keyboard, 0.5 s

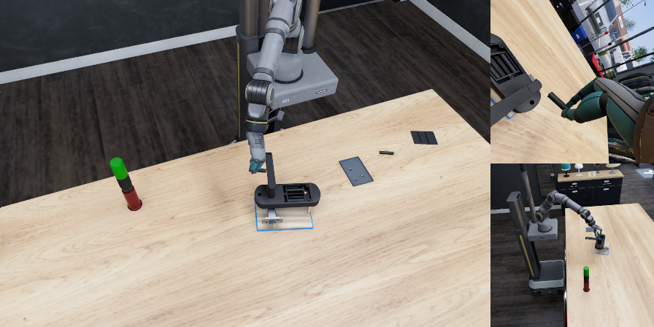R 23 830 639, -23 97 -2, 13 1 -99, 0, tips 13 31 105, 13 50 106, 6 37 56. Base. Camera 1789, 0 79 62, 100 0 0

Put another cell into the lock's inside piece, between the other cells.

B 0 84 0.1
